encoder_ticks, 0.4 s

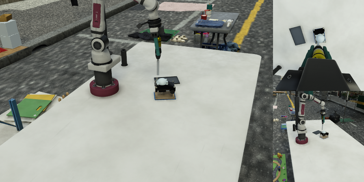R joints -12 -1 117 -18 65 -16, 319 64 1015, 14 2 -99, 17 -99 0, 31. Camera 815 -1242 1535, -39 79 -47, 91 42 -4
1914,2037,3376,1839,2793,1870,31

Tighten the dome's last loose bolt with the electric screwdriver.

1914,2037,3377,1845,2792,1867,0
